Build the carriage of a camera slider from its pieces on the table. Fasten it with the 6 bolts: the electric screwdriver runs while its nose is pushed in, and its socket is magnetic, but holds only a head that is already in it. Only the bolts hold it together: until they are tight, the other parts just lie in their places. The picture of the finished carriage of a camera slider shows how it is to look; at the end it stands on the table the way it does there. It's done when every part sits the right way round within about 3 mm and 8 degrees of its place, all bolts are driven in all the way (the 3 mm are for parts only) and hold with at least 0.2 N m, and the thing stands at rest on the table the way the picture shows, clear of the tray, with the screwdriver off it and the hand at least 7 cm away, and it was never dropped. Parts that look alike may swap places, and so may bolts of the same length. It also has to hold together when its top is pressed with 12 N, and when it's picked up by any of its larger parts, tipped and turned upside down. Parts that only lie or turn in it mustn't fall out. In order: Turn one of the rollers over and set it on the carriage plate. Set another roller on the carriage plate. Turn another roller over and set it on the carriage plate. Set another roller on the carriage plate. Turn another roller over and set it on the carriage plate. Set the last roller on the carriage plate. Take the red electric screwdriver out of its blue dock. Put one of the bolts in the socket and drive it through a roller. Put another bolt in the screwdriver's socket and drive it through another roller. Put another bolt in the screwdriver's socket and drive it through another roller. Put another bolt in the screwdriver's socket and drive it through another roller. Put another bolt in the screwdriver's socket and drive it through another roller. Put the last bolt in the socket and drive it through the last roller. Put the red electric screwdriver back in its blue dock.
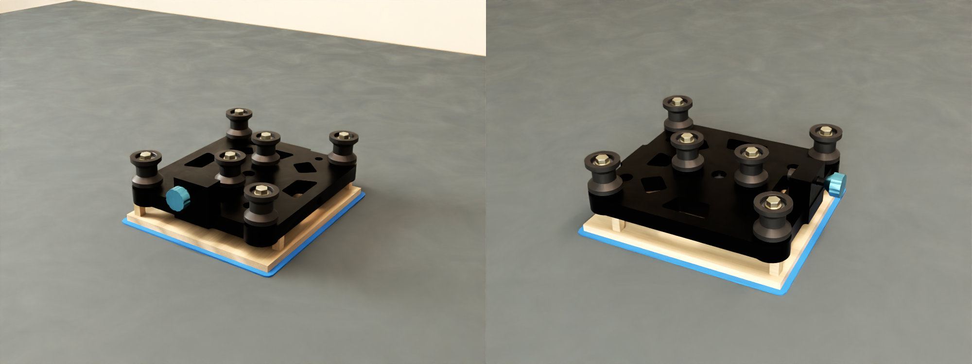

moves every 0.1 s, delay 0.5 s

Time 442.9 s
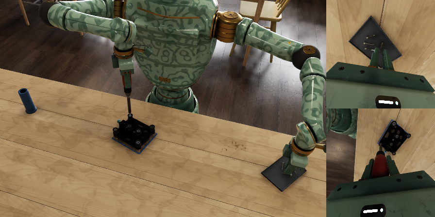C545 R469676454501600500523500403034e404621484 L617726392499600500470500405012e630646460

R500501501
R500499501
hold
hold
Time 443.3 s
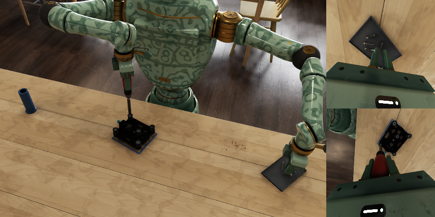C545 R469679454501600500523500403034e404623484 L617726392499600500470500405012e630646460

hold
hold
hold
hold
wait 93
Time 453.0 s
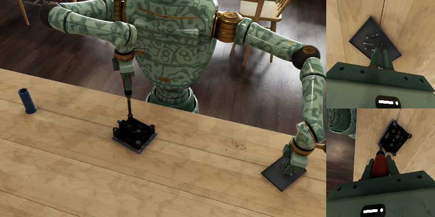C545 R469679454501600500523500403034e404623484 L617726392499600500470500405012e630646460

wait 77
L500502501
L500507501
L501510500
L501510500
L500509500
L500508501
L500505501
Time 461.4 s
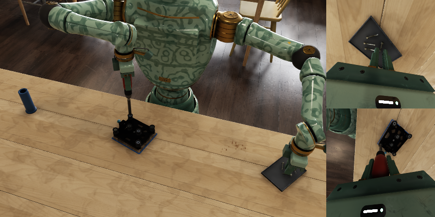C545 R469679454501600500523500403034e404623484 L617727392499600500470500405012e630646460

hold
hold
L500499501500500500488
hold
